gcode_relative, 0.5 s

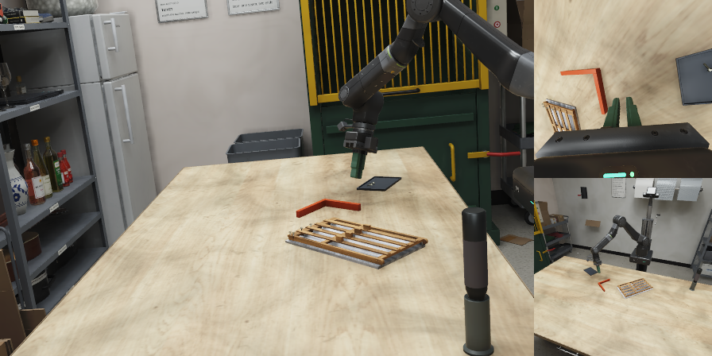R 566 -343 838, 24 29 -93, -59 -72 -37, 11. Base. Camera 612 1558 1312, 11 -97 -24, -99 -9 -11

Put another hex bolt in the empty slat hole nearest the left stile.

G91 G1 X-39.1 Y-89.2 Z-4.1 A-17.4 B-3.8 C12.1 S11.1
